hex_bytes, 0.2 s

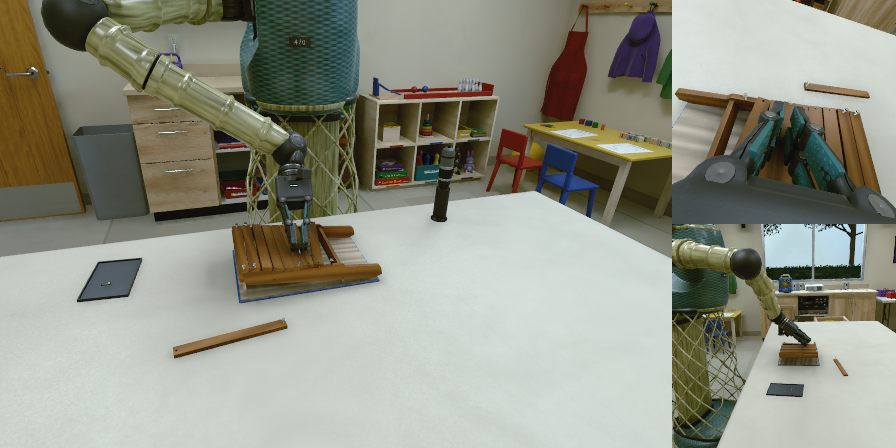R -73 425 772, 15 65 -75, -98 0 -19, 12. Base. Camera 517, 1 45 89, 100 -2 0

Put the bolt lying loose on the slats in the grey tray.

7F97F47FC800800800FFF800800800
